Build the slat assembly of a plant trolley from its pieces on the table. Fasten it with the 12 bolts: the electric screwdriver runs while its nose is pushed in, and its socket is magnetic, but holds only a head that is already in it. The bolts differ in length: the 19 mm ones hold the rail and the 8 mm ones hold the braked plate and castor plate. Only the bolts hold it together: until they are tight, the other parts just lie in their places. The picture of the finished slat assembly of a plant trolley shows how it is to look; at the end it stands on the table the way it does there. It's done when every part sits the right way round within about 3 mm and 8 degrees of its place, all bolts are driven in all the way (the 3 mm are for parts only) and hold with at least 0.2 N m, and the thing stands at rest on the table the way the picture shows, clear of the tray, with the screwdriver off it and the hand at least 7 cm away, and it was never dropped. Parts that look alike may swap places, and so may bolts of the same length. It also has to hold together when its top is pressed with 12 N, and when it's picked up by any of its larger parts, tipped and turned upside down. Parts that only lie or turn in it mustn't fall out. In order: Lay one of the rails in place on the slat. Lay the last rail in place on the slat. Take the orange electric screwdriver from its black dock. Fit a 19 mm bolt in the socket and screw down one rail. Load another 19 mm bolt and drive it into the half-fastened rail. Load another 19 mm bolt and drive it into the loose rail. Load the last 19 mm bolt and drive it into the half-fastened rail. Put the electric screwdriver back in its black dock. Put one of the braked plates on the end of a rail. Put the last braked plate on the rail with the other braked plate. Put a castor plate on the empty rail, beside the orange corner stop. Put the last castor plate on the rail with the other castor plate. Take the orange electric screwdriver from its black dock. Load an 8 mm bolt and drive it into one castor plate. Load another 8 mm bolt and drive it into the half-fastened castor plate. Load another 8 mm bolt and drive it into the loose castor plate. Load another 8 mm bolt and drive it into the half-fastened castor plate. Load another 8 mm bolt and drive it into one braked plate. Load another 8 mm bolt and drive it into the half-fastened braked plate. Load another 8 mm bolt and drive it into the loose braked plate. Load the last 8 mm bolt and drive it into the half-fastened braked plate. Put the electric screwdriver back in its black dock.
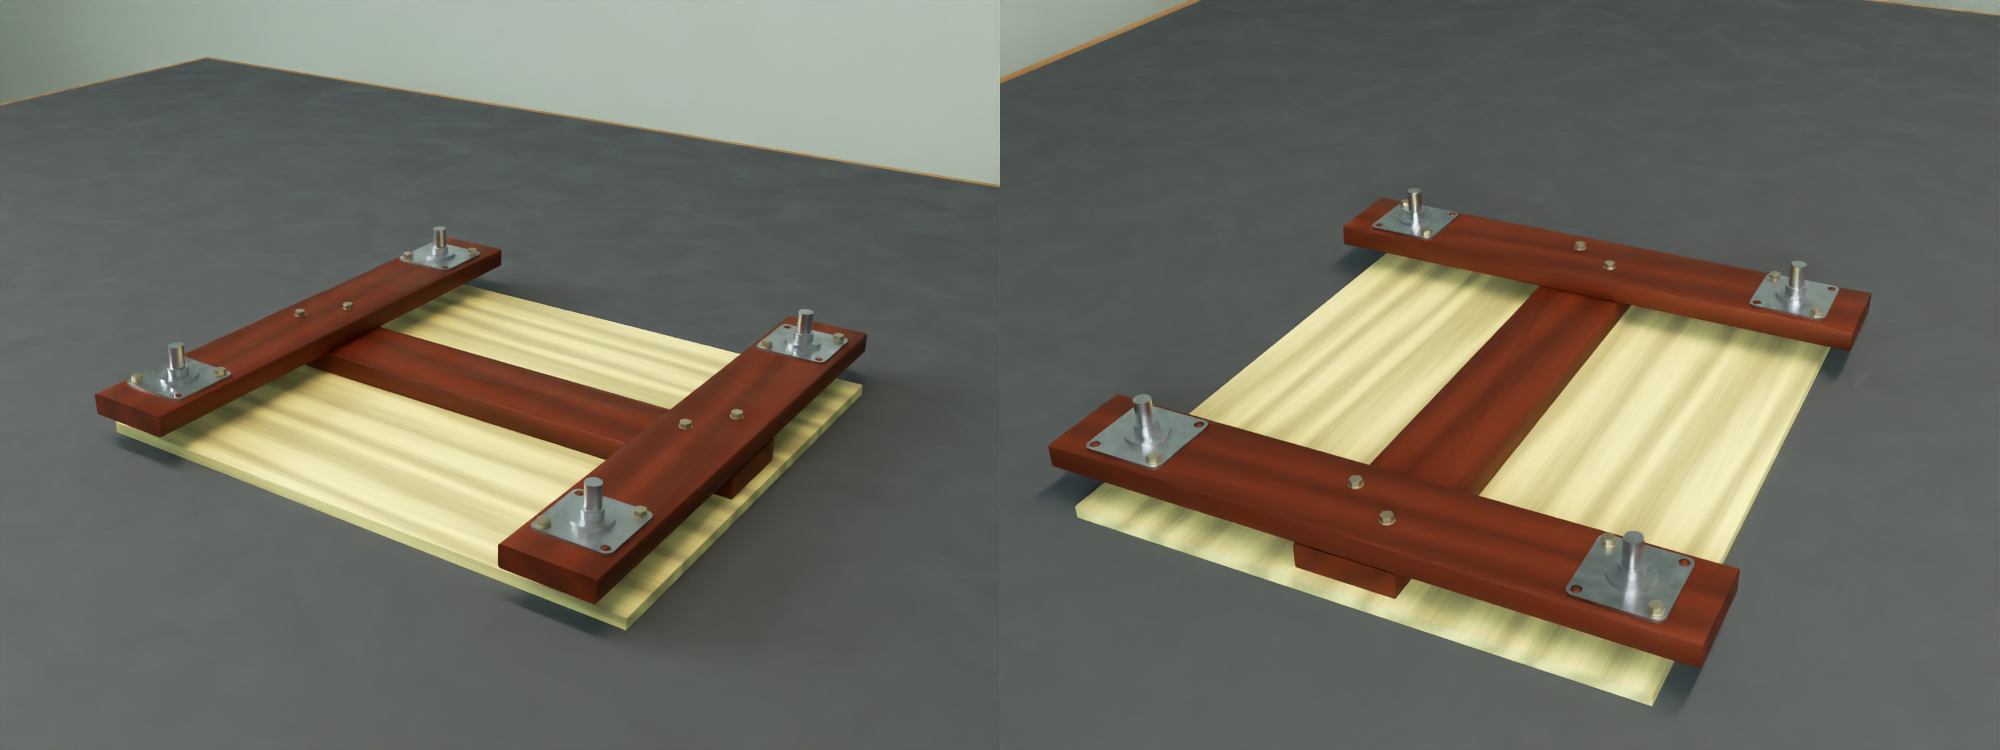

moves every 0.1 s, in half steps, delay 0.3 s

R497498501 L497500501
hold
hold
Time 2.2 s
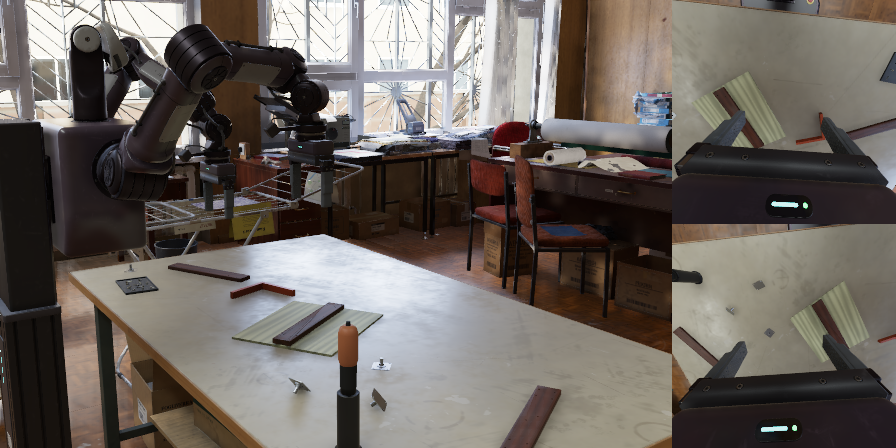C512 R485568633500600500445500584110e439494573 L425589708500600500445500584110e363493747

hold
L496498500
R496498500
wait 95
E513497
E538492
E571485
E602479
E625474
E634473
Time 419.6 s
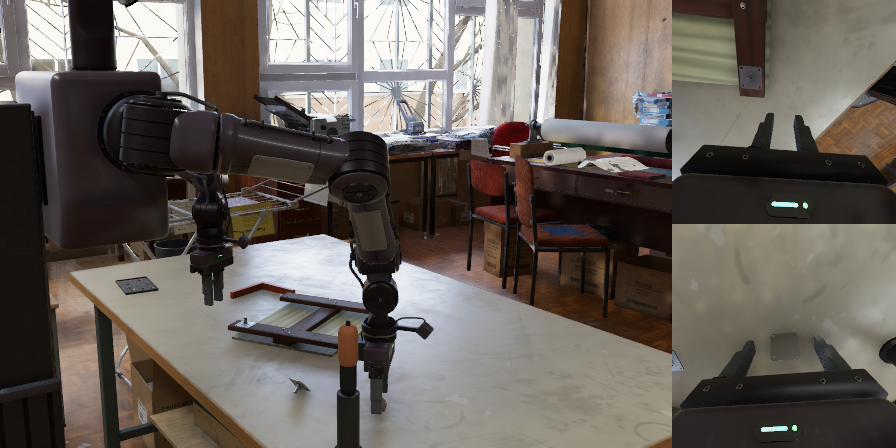C512 R519658584500600500482500402085e506536532 L426635671500600500456500410029e362527682

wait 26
R499498497500500500460
R499498497500500500460
R499498497500500500460
hold
R498500499500500500460
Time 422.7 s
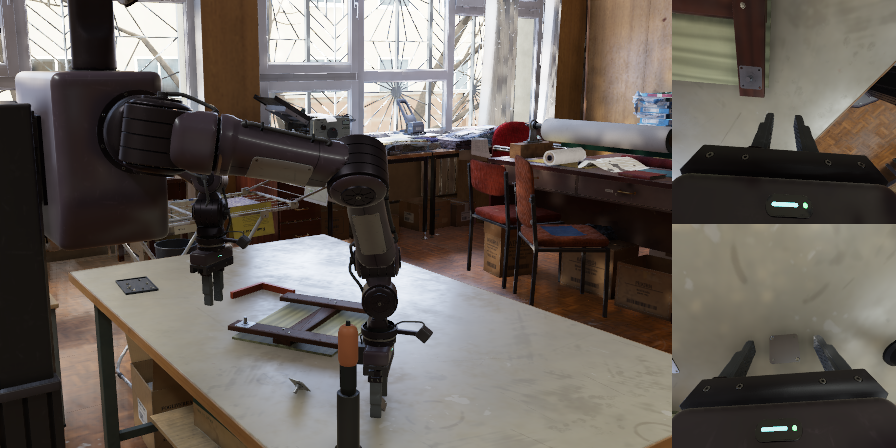C512 R519659584500600500482500402085e506537532 L426635671500600500456500410029e362527682

R498500499500500500460
R499498497500500500460
R499498497500500500460
R499498497502500501460
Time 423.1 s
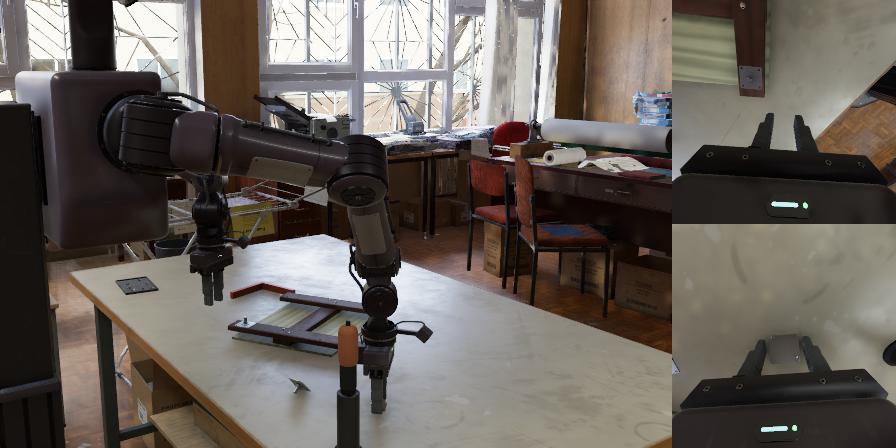C512 R519659584500600500482500402045e506537532 L426635671500600500456500410029e362527682

R498500499502500501490
R499500497500500500490
R498498499500500500490
hold
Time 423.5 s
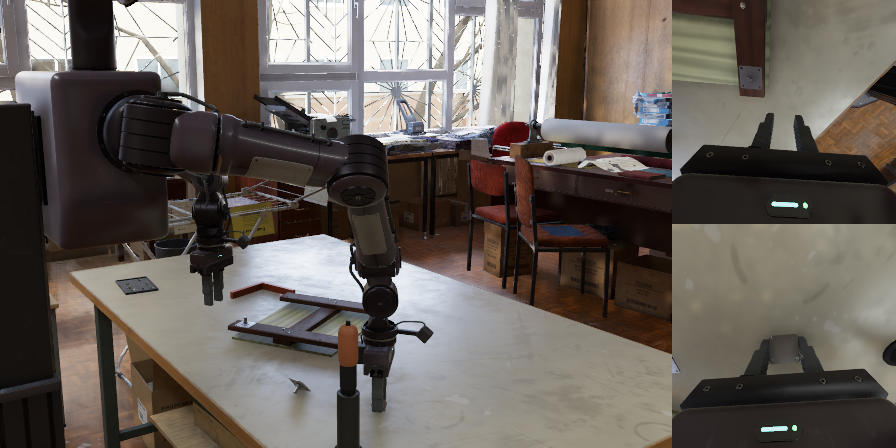C512 R519659584500600500482500402039e506537532 L426635671500600500456500410029e362527682

hold
hold
hold
hold
hold
hold
R499500497
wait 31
R499498497 L501496496498500499511
R499494497 L507490490497500493500
R499484497 L517482482494500487500
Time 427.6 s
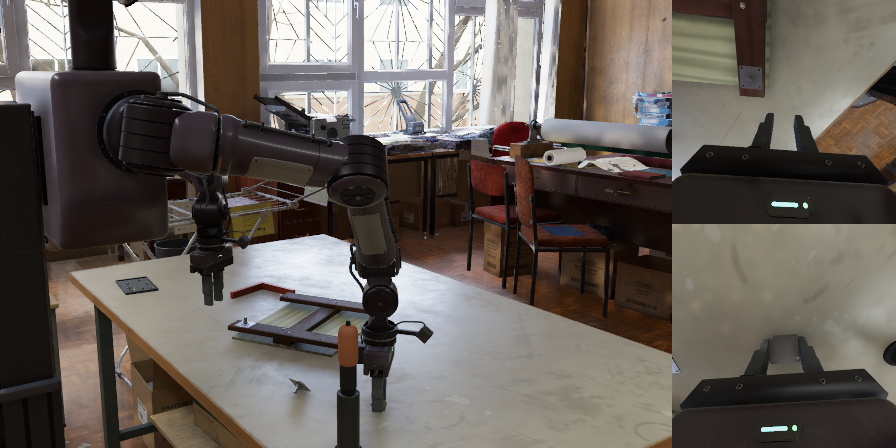C512 R519659584500600500482500402039e506537532 L426635671500600500456500410029e362527682

R500468500503500499500 L530470469487500477500
R496452502506498499500 L540456457479502470500
R486436510513496502500 L548444445475502462500e453486488
R477424521527496503500 L556436441474500456500
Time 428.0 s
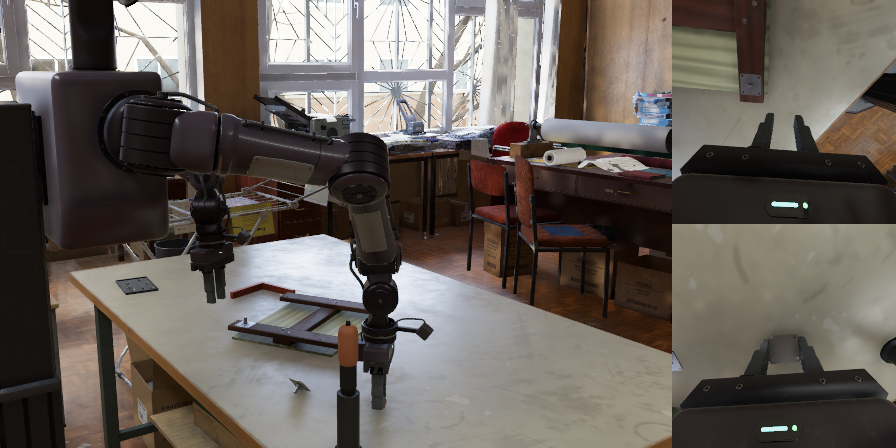C512 R519657584500600500482500402039e506536531 L429632669508600496456499410034e360527682

R469418532542494506500 L557432439473500454500
R460414539552492508500 L559430439471502452500
R457410544561490506500 L559430439471502452500
R456410545562490505500 L556430441471500452500
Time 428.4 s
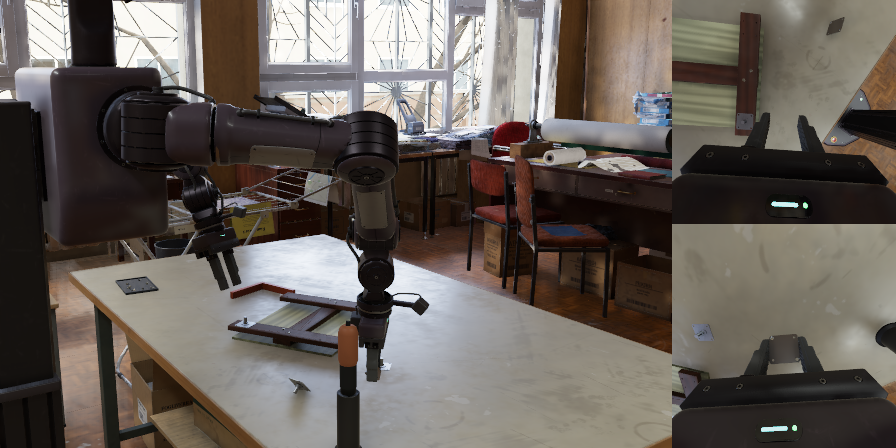C512 R515642588498599516485515402039e509527522 L440620657536590477455496411040e348524679

R456408545562492505500 L553428441471500452500
R455406547562492505500 L553428441471502452500
R458404546563492503500 L553428441471502452500
R457404544564494501500e483520457 L553428441471500452500
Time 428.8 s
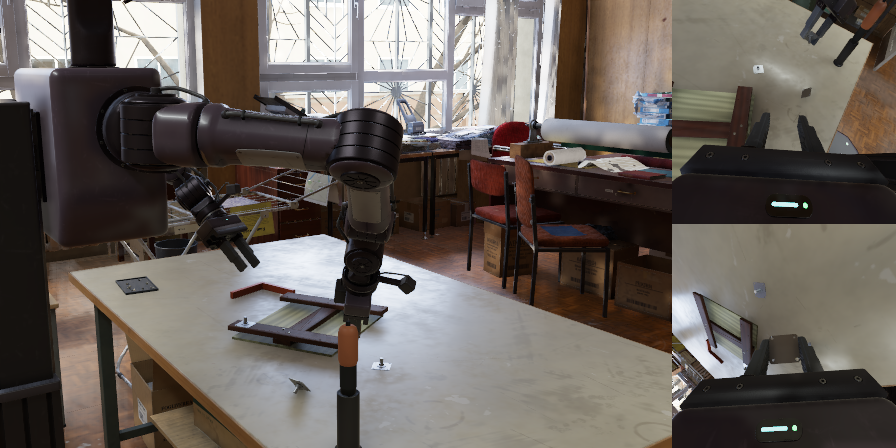C512 R506622598492582556490556418039e507524497 L453604644565565460452493412040e340524676

R456402541564494501500 L552432443472500455500e546524518
R459398537562494500500 L551438448476500460500
R462408532558496500500 L551450455483500467500
R467426524549498501500 L546472459485500478500
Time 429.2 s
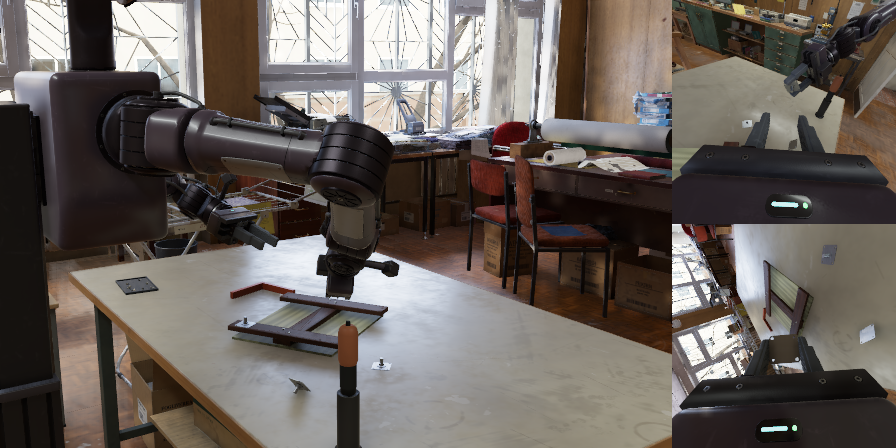C512 R496601608487547587492587451039e503528483 L465589631581529449449492414040e342527677

R475446517536500500500 L541484467492498487500
R482468512522500500500 L531494475
R489484505 L519498482
R494494501503500499500 L511498490
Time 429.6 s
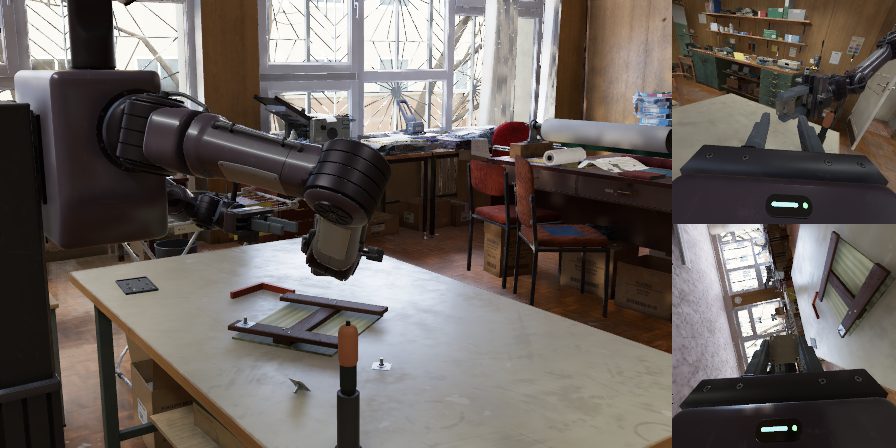C512 R489582615485510598493599489039e501533482 L476579622584504447447492416040e355533680

hold
R498500499 L499500497
hold
hold
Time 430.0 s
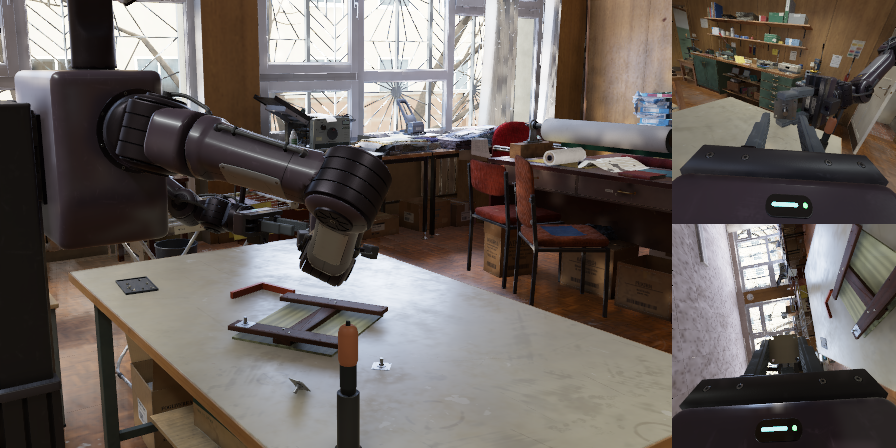C512 R487579617485503599493600496039e501536483 L480579619585503447448493415040e362536681

L498498499
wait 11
L503498495498502499500
L511498490499502497480
L517500485
L521500483500502500500
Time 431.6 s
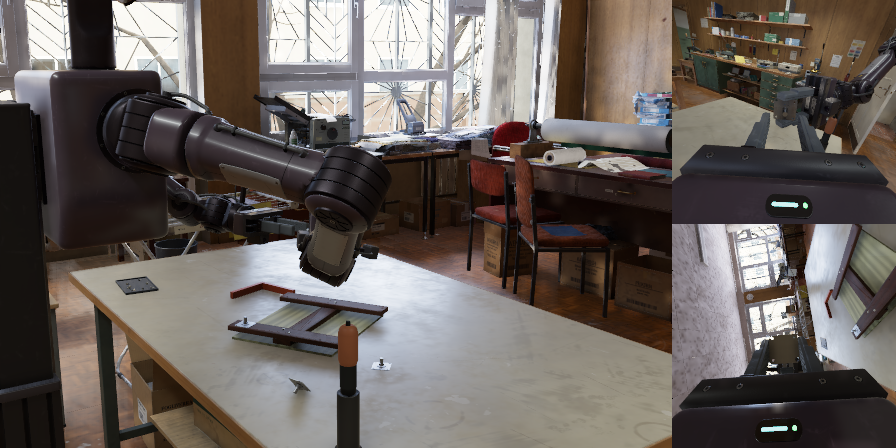C512 R488579617485503599493600495039e501536484 L481579619585503447447492415040e362536681

L517498485
L512496489
hold
L499498497
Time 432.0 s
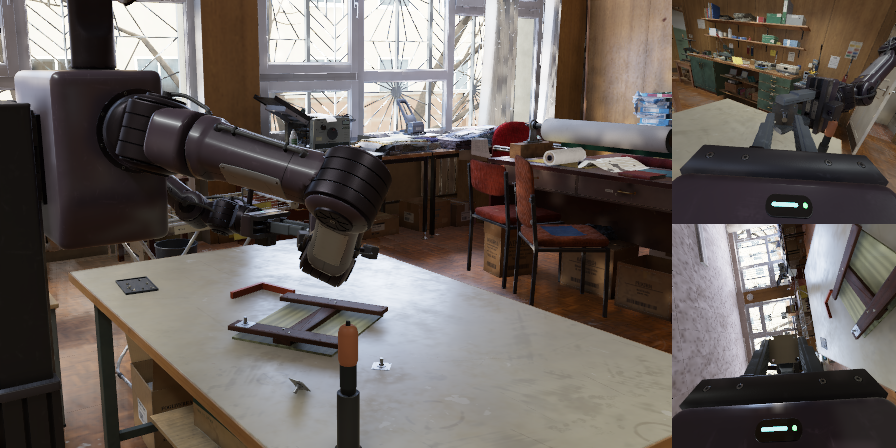C512 R488579617486503599493600495039e501536484 L485579616584502446446492416021e366538681

hold
hold
hold
L498500499500500500480
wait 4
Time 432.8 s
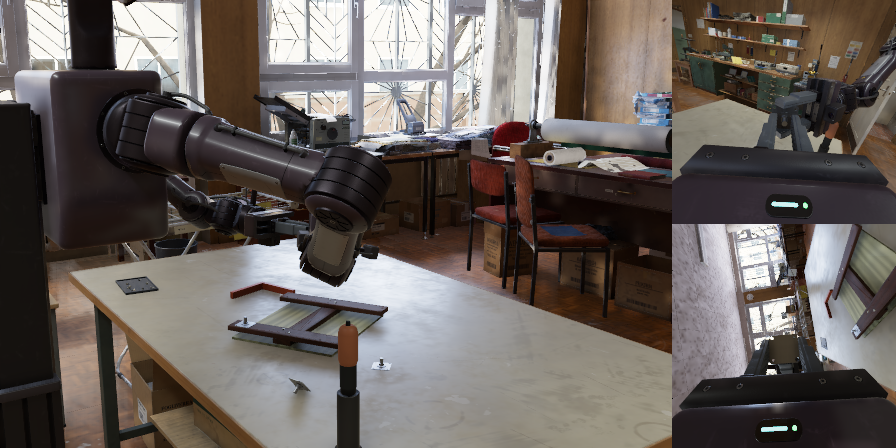C512 R488579617486503599493600495039e501536483 L486579615584502446446492416020e369538681

hold
hold
hold
hold
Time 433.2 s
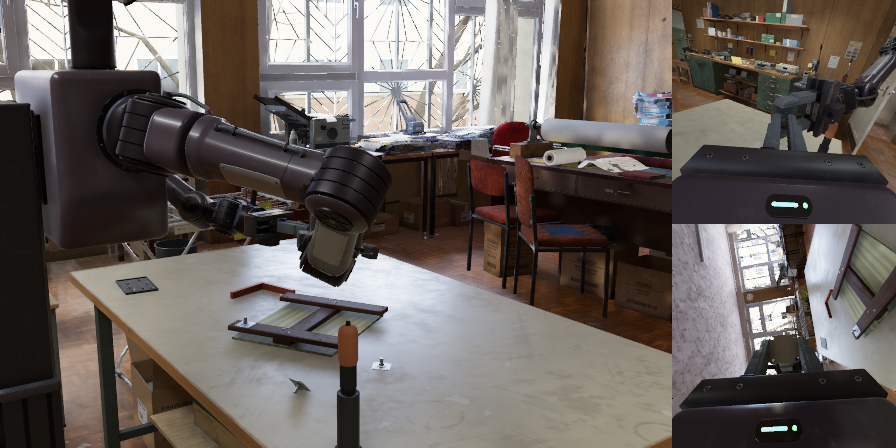C512 R488579617486503599493600495039e501536484 L486579615584502446446492416009e369538681

hold
hold
hold
hold
R498500499500500500524
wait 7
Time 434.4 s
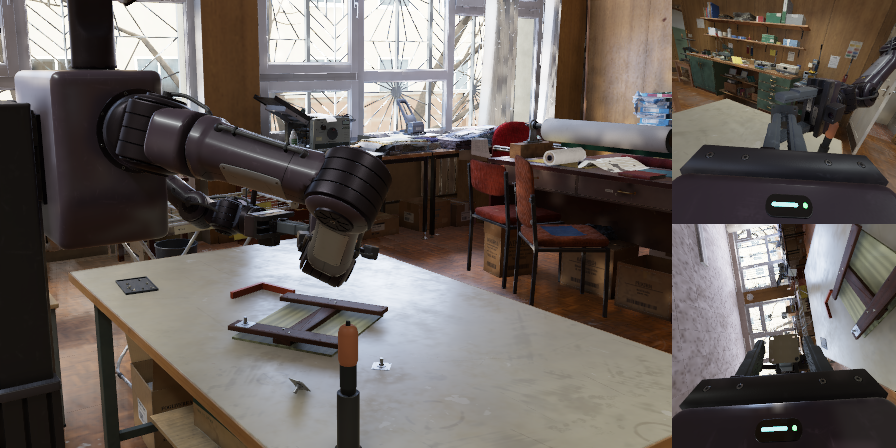C512 R488579617486503599493600495062e501536484 L486579615584503446446492416009e369538681

hold
hold
hold
hold
hold
R497498498
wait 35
R499498497
R500498488 L494498501
R499500476 L491498503
R501500458 L486500507502500501500
R505500446 L483508515504500505500
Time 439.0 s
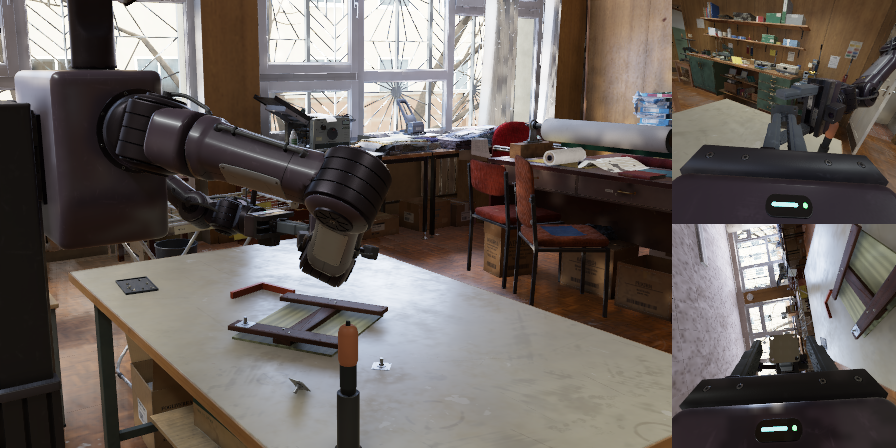C512 R488579616486503599493600495063e501536483 L486579615584502446446492416009e369538681

R506498439 L489526524509500515500
R504496443 L496548531516500527500
R506496458 L507568540524500540500
R504498476 L514582548530500549500
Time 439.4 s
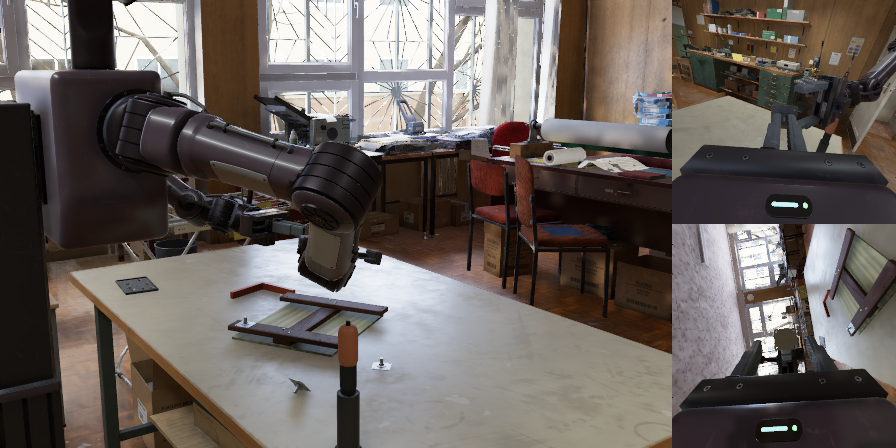C512 R489579608486504599493600495063e498534476 L484580617584505446446493416009e365537681

R502500489 L518590553534498554500e558468507
L518592557535498556500
L515590558533498555500
R497498498 L511590555533498555500
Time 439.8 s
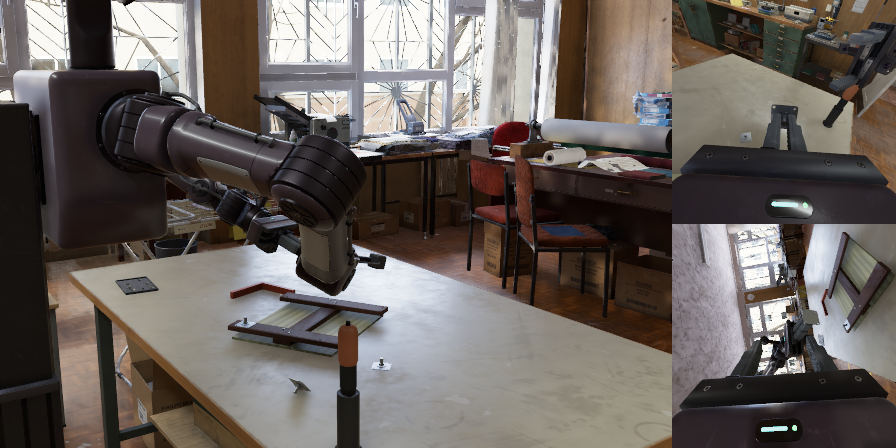C512 R490579598486504599493600495063e493531468 L486597627576542451449492414009e367532682

L509586556535498556500
L509582556536498555500
L510580557536498555500
L508578553534498551500
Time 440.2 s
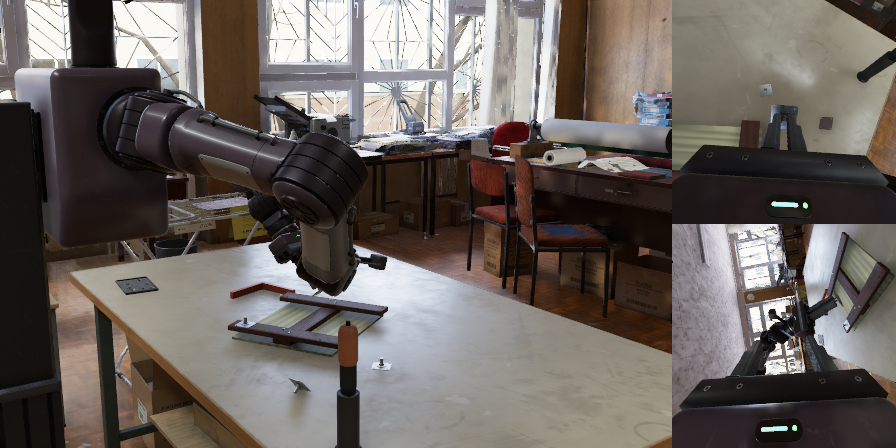C512 R490579598486504599493600495063e493530468 L490618640550580468453493412009e387527682

L506572542527498542500
L504564531521500533500
L502548518514500519500
L500536507507500507500
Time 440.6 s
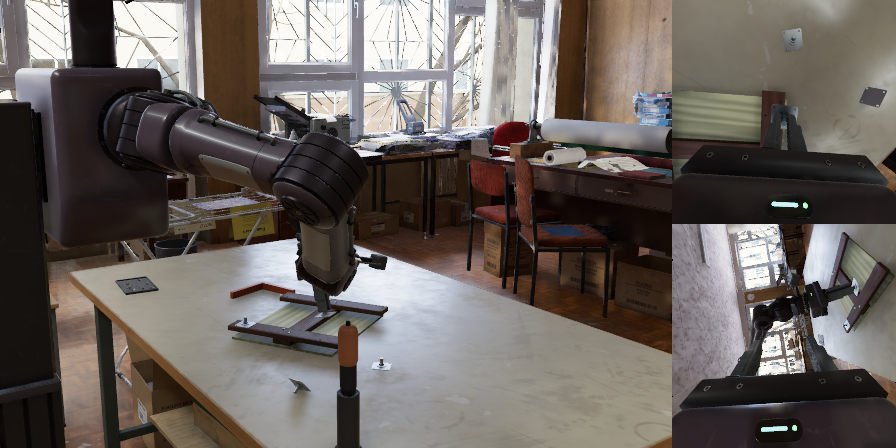C512 R490579598486503599493600495063e493530468 L492636653513599491456498410009e416527669

L495526504502500504500
L494516501
hold
hold
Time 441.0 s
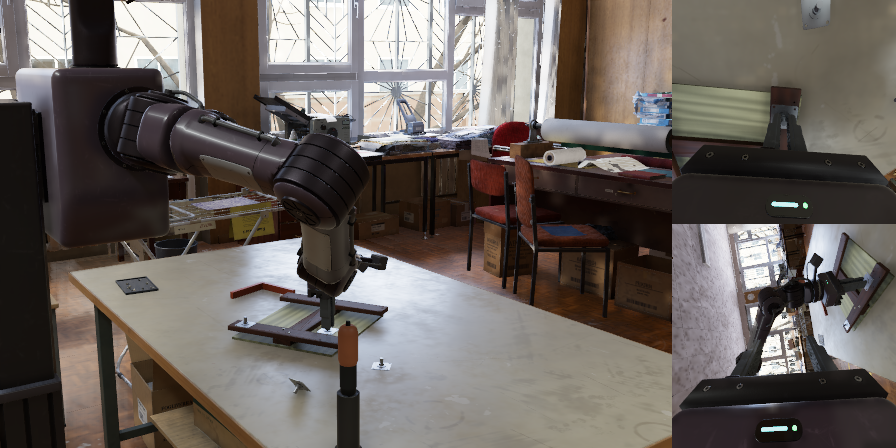C512 R490579598486503599493600496063e493530468 L494645657501600500457500410009e430534655

hold
hold
hold
hold
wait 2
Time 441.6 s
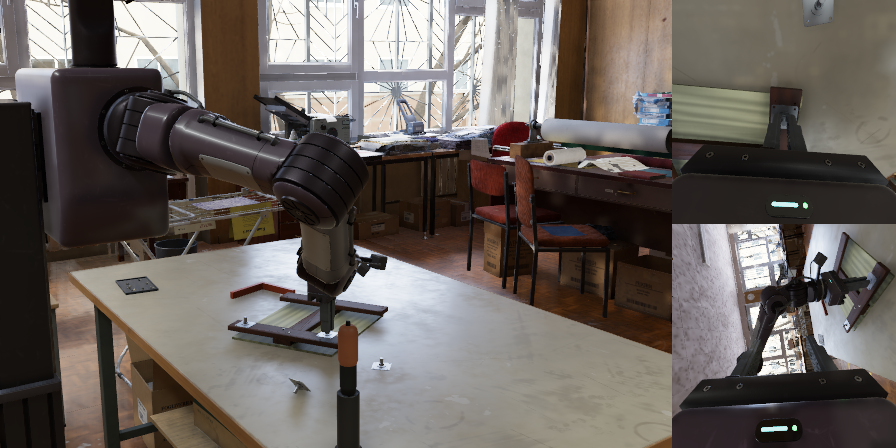C512 R490579598486503599493600496063e493530468 L493647657500600500457500410009e430536654

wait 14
L498500499
L501502498
L502502497
L501502498
L498504499
L497506501
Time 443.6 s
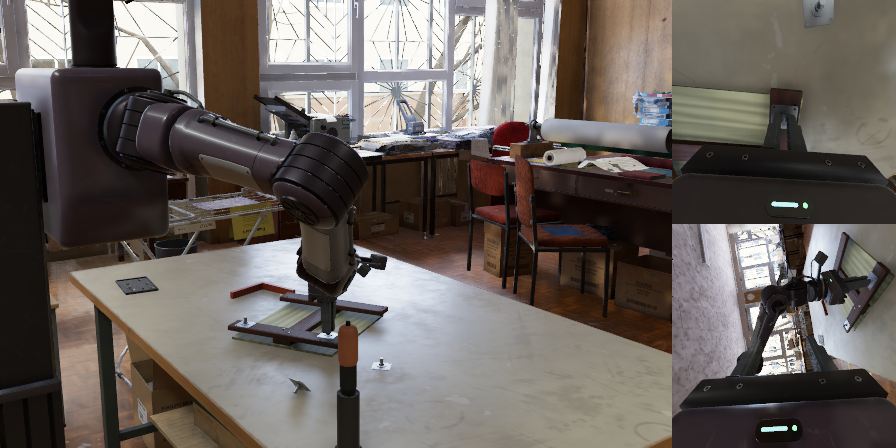C512 R490579598486503599493600496063e493530468 L494648657500600500457500410009e431536653

L497504501
L497500501
L496500502
hold
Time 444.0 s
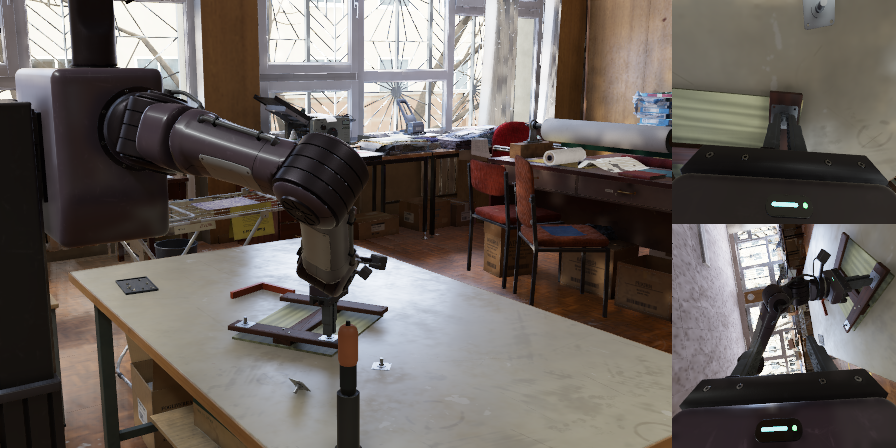C512 R490579598486503599493600496063e493530468 L494649656500600500457500410009e432538651

L494500501
L493500500
L494500498
hold
L498500499
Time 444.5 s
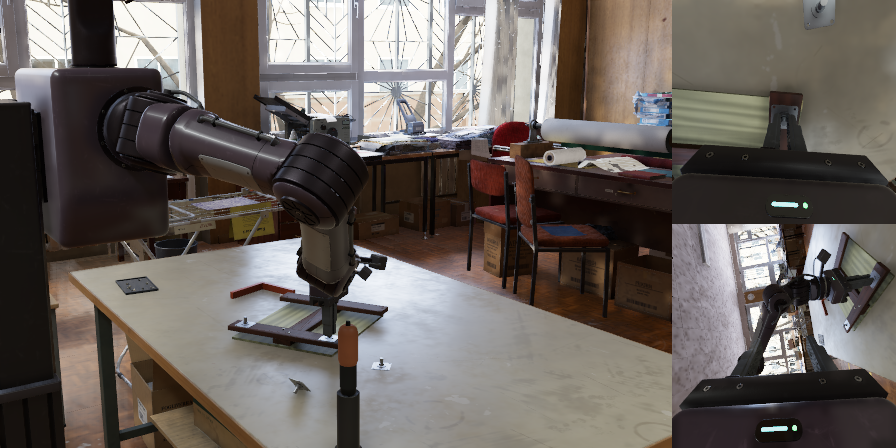C512 R490579598486503599493600496063e493530468 L494649656500600500457500410009e432538651

hold
L499498502
L498500503
L498502503
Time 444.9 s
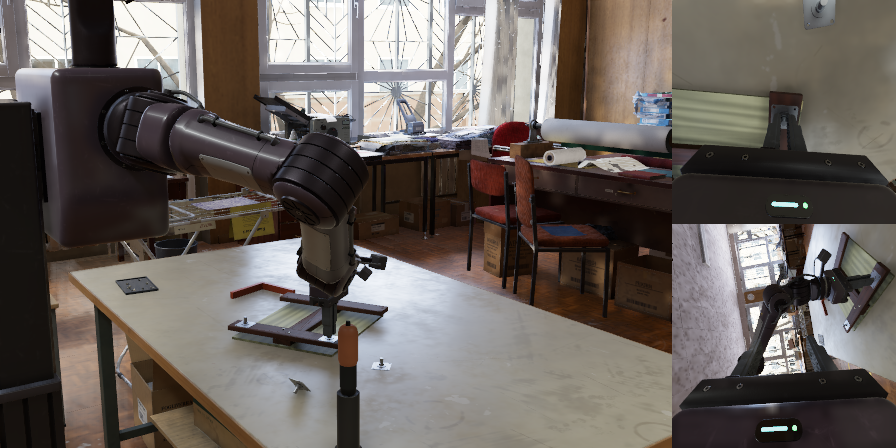C512 R490579598486503599493600496063e493530468 L495650656500600500457500410009e432538651

L496504502
L494502501
L494500501
hold
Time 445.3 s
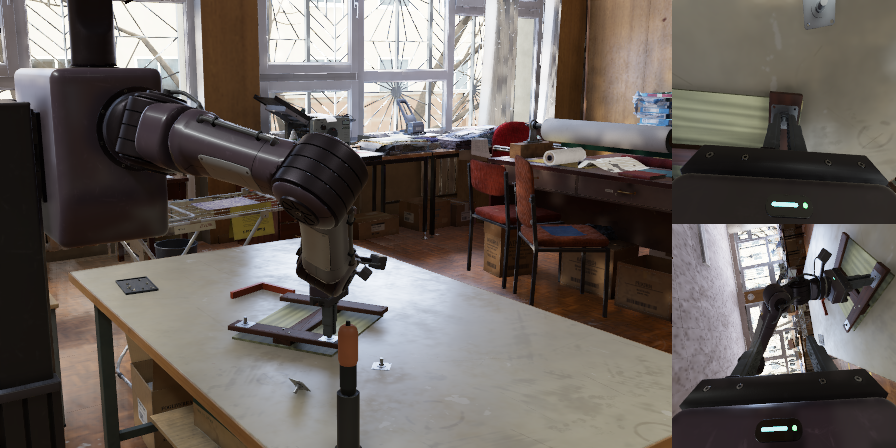C512 R490579598486503599493600496063e493530468 L495650656500600500457500410009e432538651

hold
hold
hold
hold
hold
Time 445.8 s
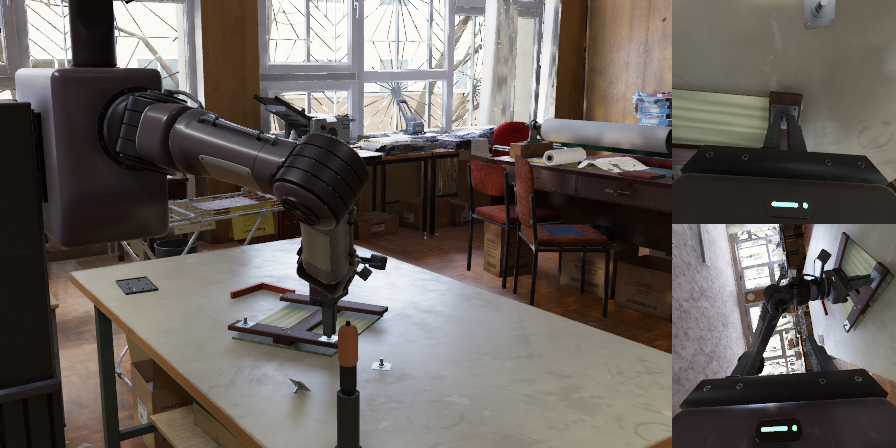C512 R490579598486503599493600496063e493530468 L494650656500600500457500410009e432538651

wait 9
L496500502500500500520
hold
hold
hold
hold
L497498498
hold
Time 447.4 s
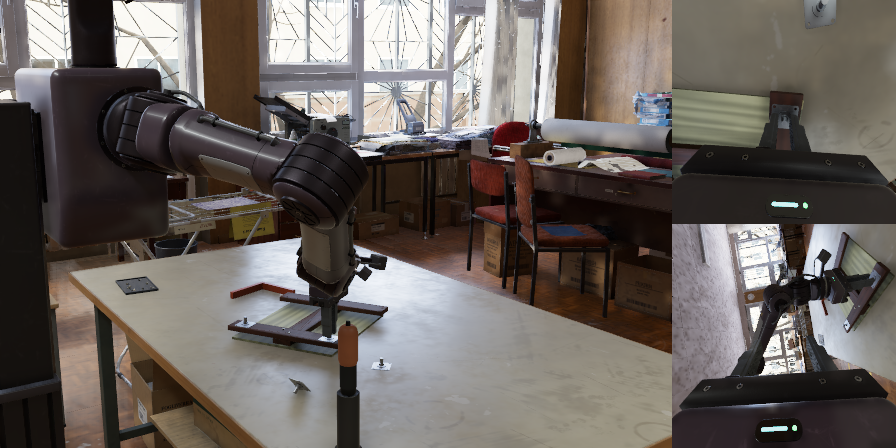C512 R490579598486503599493600496063e493530468 L494650657500600500457500410023e432538651

hold
hold
hold
hold
hold
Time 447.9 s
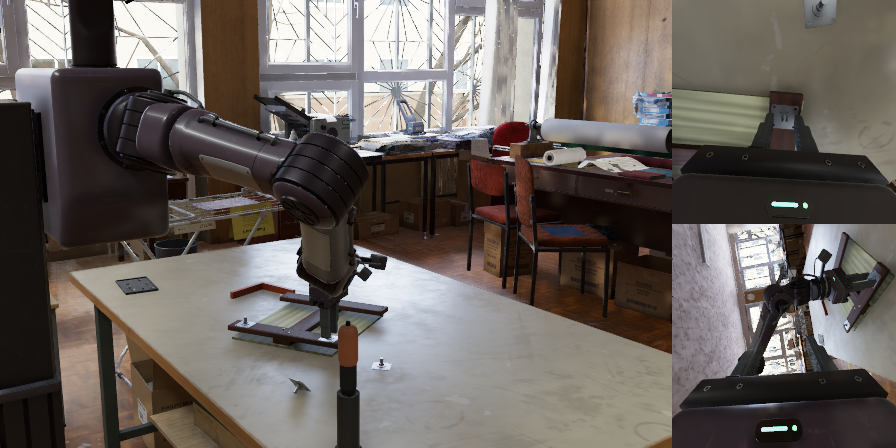C512 R490579598486503599493600496063e493530468 L494650657500600500457500410029e432538651

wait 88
R497500501500500500521
R496506502495498497500 L496494499
R492516504491498492500 L496486499
R489536505481498485500 L497472501
R487558506469496477500 L496458502
R485574509459494471500 L487444501
R483586511450492467500 L477434499
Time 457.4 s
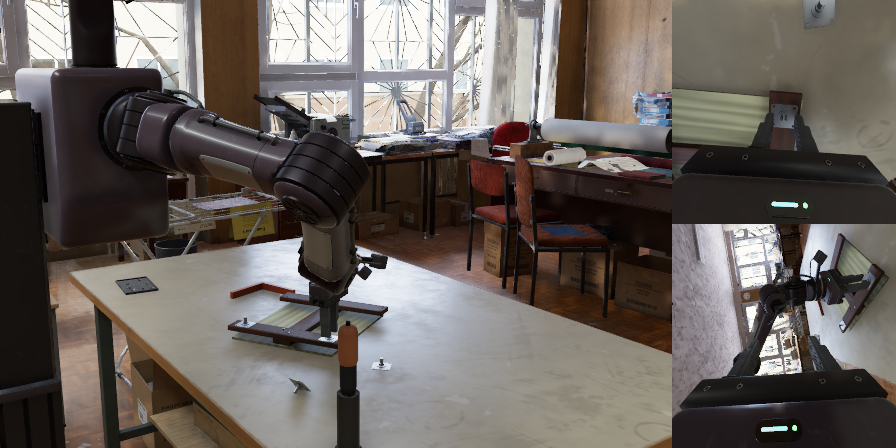C512 R490581598485507599496600492076e493530468 L494649656500600500457500410029e431537652

R482592510447488465500e540490560 L460434500e469444544
R483592508448484466500 L441438499
R485590505447482468500 L426440499
R486588503446480469500 L420440498
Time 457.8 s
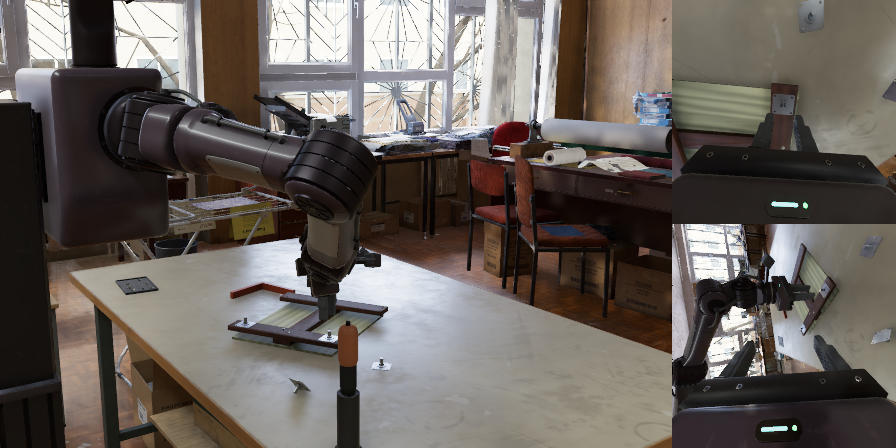C512 R488594600485534593514594468084e496529473 L493639656500600500457500410029e428529659

R489586502447478472500 L416444500
R487586501447476475500e525492648 L418444501
R486586500445474478500 L419444499
R484584499446474481500 L419444499
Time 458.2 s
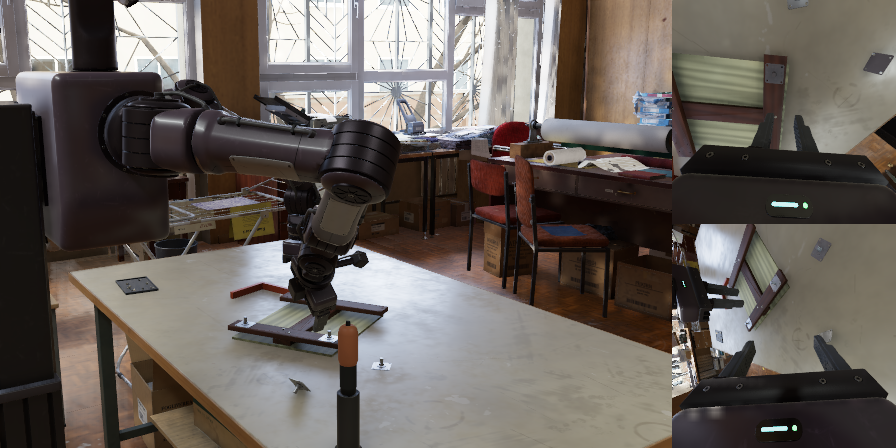C512 R484618602489575566544563436084e506527492 L478623656500600500457501410029e414517671

R482576498449474483500 L422448499
R483564496456476488500 L429454499
R488544497468484491500 L446466498
R493526496480490494500 L466480497
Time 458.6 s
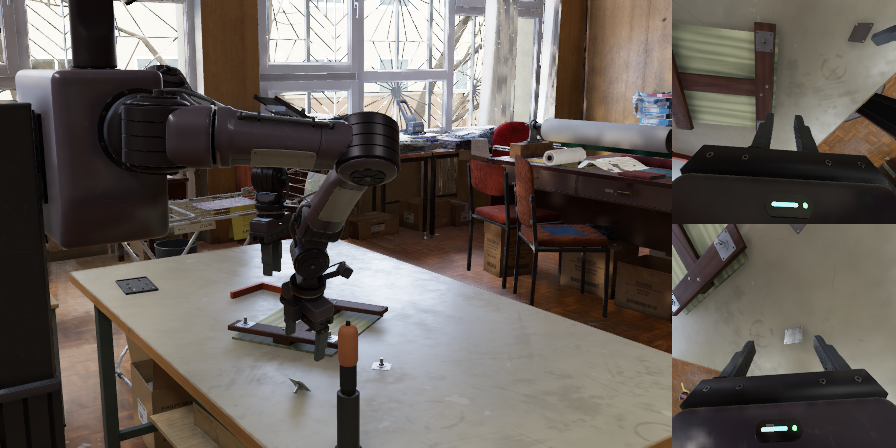C512 R482635602493594533564530429084e508528525 L462612656501600500457501410029e397509678

R499512494489494498500 L484490495
R501504496
hold
hold
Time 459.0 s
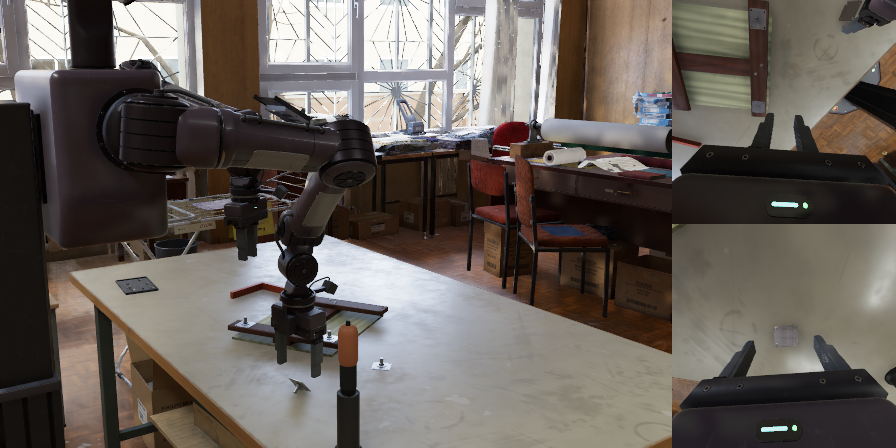C512 R479648602499600502576502435084e501532547 L448603657501600500457500410029e384506681

hold
R498498499
hold
L499498497
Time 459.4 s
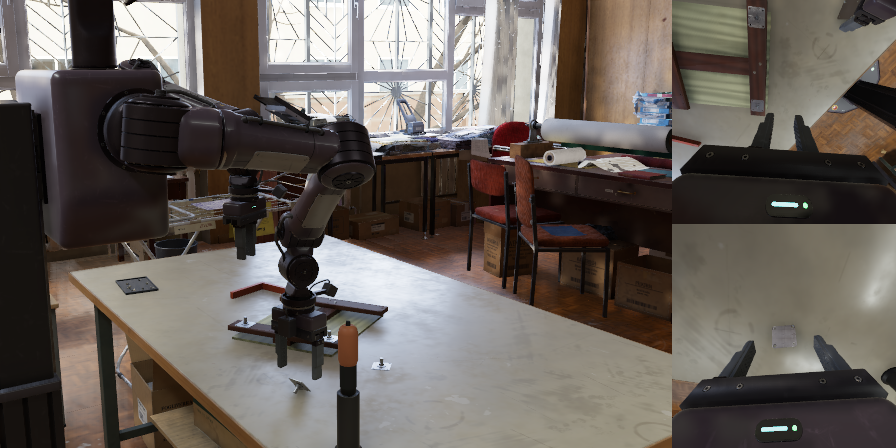C512 R479649602499600500577501436084e501532548 L448603656500600500457500410029e384506681

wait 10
R499500497
R499508497
R501516498
R500524500498498499500
